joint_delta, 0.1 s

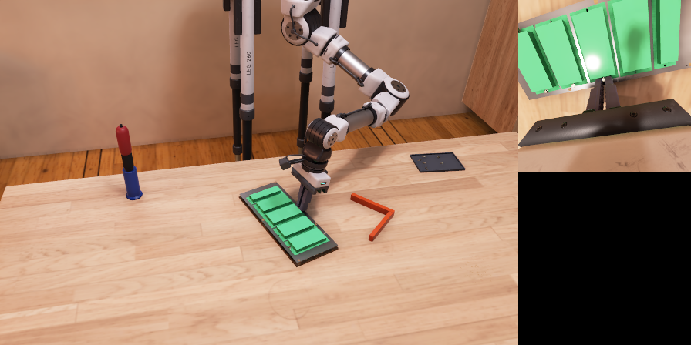R joints -48 65 90 108 -68 -86 14, 714 -115 32, 7 -20 -98, -96 -29 -1, 6. Torso joints 649. Base. Camera 1691 -447 894, -79 17 -59, 21 98 0

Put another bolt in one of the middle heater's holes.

R500499501497501502504494 B500500500
